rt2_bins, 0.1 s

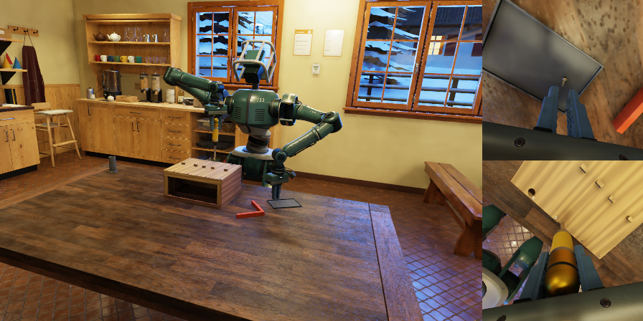R 317 -122 1092, 1 0 -100, 81 -59 1, 31. L 397 241 799, 0 0 -100, 80 -60 0, 12. Base. Camera 1799 502 1369, -92 -29 -27, -32 95 5

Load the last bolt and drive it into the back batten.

0 129 128 128 128 128 128 254 128 128 125 128 128 128 220 128 128 128
